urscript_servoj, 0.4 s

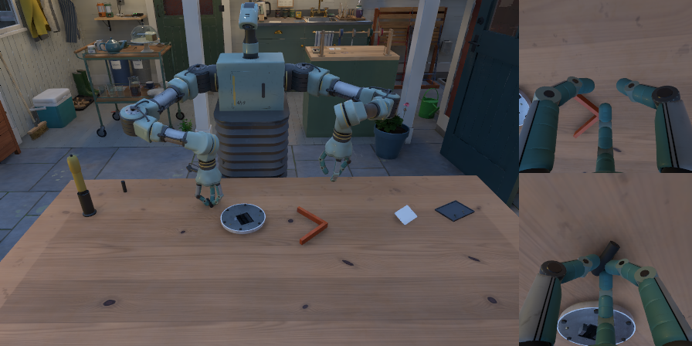R joints 80 36 -97 111 -132 97 109, 444 -150 779, 0 0 -100, -48 88 0, 8, tips 0 -17 146, 3 6 145, -10 7 144. L joints 79 54 -73 104 -130 126 121, 451 293 897, -13 -7 -99, -42 91 -1, 33, tips 0 24 147, 21 -12 147, -21 -13 147. Torso joints 303. Base. Camera 1532 41 1545, -86 -1 -51, 0 100 -1
servoj([1.3919, 0.6357, -1.6955, 1.9384, -2.3062, 1.6920, 1.8938]) # right
rq_move(241) # right
set_thumb([0.000, -0.017, 0.146]) # right
set_index([0.003, 0.006, 0.145]) # right
set_middle([-0.010, 0.007, 0.144]) # right
servoj([1.3794, 0.9448, -1.2750, 1.8200, -2.2750, 2.2003, 2.1074]) # left
rq_move(196) # left
set_thumb([0.000, 0.024, 0.147]) # left
set_index([0.021, -0.012, 0.147]) # left
set_middle([-0.021, -0.013, 0.147]) # left
set_torso([0.303])
set_base([0.000, 0.000, 0.0000])

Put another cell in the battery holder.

servoj([1.4352, 0.6424, -1.6797, 1.9628, -2.2769, 1.7294, 1.8863]) # right
rq_move(254) # right
set_thumb([0.000, -0.010, 0.144]) # right
set_index([-0.001, -0.001, 0.141]) # right
set_middle([-0.008, 0.004, 0.142]) # right
set_thumb([0.000, 0.025, 0.147]) # left
set_base([0.000, 0.000, -0.0002])
